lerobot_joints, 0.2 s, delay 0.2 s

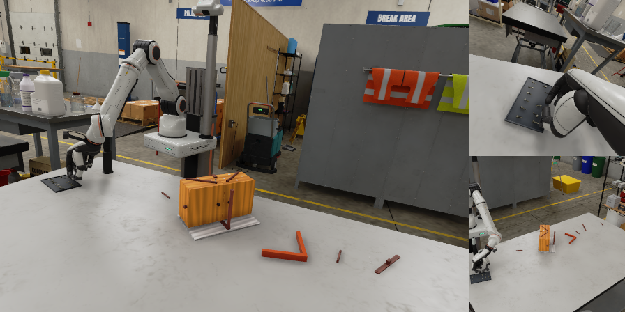R joints -17 38 103 151 -65 -8, 637 24 14, 24 -1 -97, -15 -99 -3, 0, tips 24 52 155, 26 81 157, 9 62 105, -14 57 94, -30 56 85. Torso joints 478. Base. Camera 1132 1136 503, -80 -52 -30, -56 82 10
{"j1.pos": -17.3, "j2.pos": 38.2, "j3.pos": 102.8, "j4.pos": 150.6, "j5.pos": -65.1, "j6.pos": -8.2, "grip.pos": 0, "thumb_x.pos": 24.3, "thumb_y.pos": 52.3, "thumb_z.pos": 154.8, "index_x.pos": 25.6, "index_y.pos": 81.2, "index_z.pos": 157.1, "middle_x.pos": 9.2, "middle_y.pos": 61.6, "middle_z.pos": 104.9, "ring_x.pos": -13.6, "ring_y.pos": 57.0, "ring_z.pos": 93.8, "little_x.pos": -30.4, "little_y.pos": 55.6, "little_z.pos": 84.7, "t1.pos": 478.4, "forward.pos": 0.0, "left.pos": 0.0, "turn_left.pos": 0.0}

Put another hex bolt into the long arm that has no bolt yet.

{"j1.pos": -13.4, "j2.pos": 35.1, "j3.pos": 108.0, "j4.pos": 141.1, "j5.pos": -49.9, "j6.pos": -20.8, "grip.pos": 0, "thumb_x.pos": 24.1, "thumb_y.pos": 53.1, "thumb_z.pos": 154.8, "index_x.pos": 25.2, "index_y.pos": 80.8, "index_z.pos": 156.9, "middle_x.pos": 9.0, "middle_y.pos": 61.9, "middle_z.pos": 104.6, "ring_x.pos": -13.7, "ring_y.pos": 57.0, "ring_z.pos": 93.4, "little_x.pos": -30.2, "little_y.pos": 55.6, "little_z.pos": 84.9, "t1.pos": 478.4, "forward.pos": 0.0, "left.pos": 0.0, "turn_left.pos": 0.0}
